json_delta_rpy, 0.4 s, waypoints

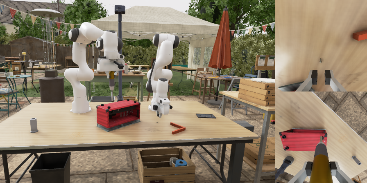R 526 -81 1136, 1 2 -100, 61 -79 -1, 34. L 401 281 818, 2 -7 -100, 97 26 0, 14. Camera 1767 -81 1281, -97 14 -19, 13 99 2

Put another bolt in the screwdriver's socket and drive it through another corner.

{"right": {"position": {"x": 10.1, "y": -25.1, "z": -24.4}, "rotation": {"roll": 0.0, "pitch": 0.0, "yaw": -1.4}, "grip": 0.30}, "left": {"position": {"x": -0.3, "y": 0.4, "z": -16.8}, "rotation": {"roll": 0.0, "pitch": -0.2, "yaw": 0.0}, "grip": 0.14}}
